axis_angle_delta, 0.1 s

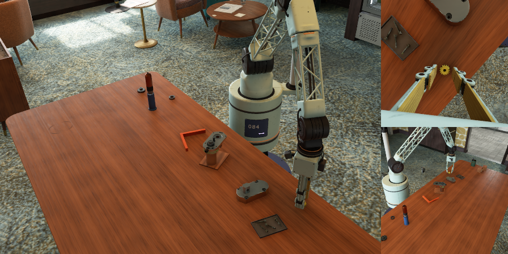R 760 127 39, 0 -1 -100, -90 43 0, 51. Base. Camera 1876 -179 1161, -82 -8 -57, -6 100 -6

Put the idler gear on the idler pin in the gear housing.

position: 0.0 0.0 -1.0; rotation: -0.02 -0.05 -1.00 0.7
